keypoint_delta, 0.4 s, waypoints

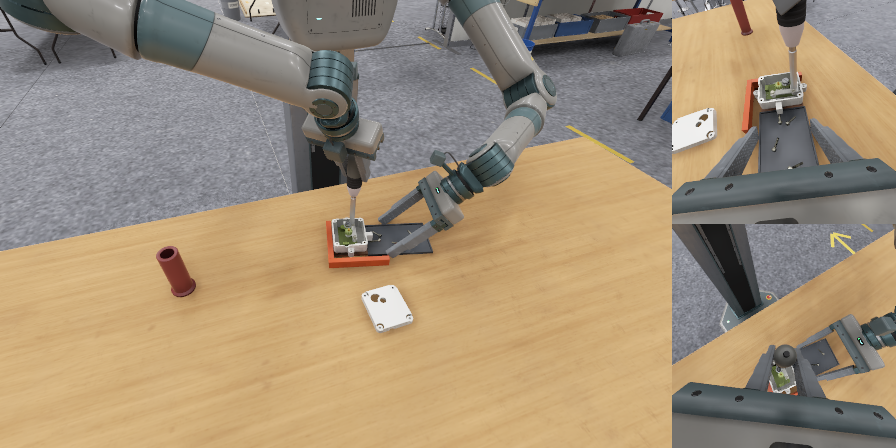R 43 415 596, 21 87 45, 90 1 -44, 32. L 124 570 567, -70 71 -5, -8 0 100, 96. Base. Camera 589, 0 69 73, 100 0 0

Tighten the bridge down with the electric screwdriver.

R499506501511500493493499502 L494500501498496490495496510 B500500500
